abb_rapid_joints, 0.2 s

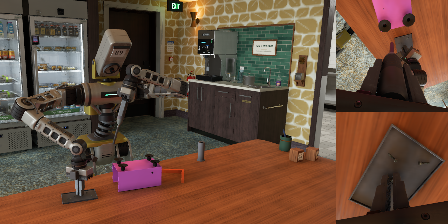R joints 87 54 -122 106 -102 58 -70, 391 -267 779, 1 0 -100, 81 58 0, 6. L joints 97 16 -69 105 -79 92 146, 352 -47 1109, 2 -31 -95, 81 -56 20, 32. Torso joints 410. Base. Camera 1692 -629 1411, -83 52 -20, 53 85 2
T_ROB_R: MoveAbsJ [87.3,54.4,-121.8,105.6,-102.2,57.7,-70.3], vmax, fine, tool0;
T_ROB_R: g_MoveTo 6.1;
T_ROB_L: MoveAbsJ [96.8,16.3,-69.3,104.9,-79.0,91.8,145.8], vmax, fine, tool0;
T_ROB_L: g_MoveTo 32.1;
Set_torso [410.5];
Set_base [0.0,0.0,0.0];

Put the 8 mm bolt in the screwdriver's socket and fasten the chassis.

T_ROB_R: MoveAbsJ [88.4,55.1,-121.4,106.6,-101.6,58.9,-70.4], vmax, fine, tool0;
T_ROB_R: g_MoveTo 3.3;
T_ROB_L: MoveAbsJ [96.9,16.3,-69.2,104.9,-78.9,91.9,145.8], vmax, fine, tool0;
T_ROB_L: g_MoveTo 22.1;
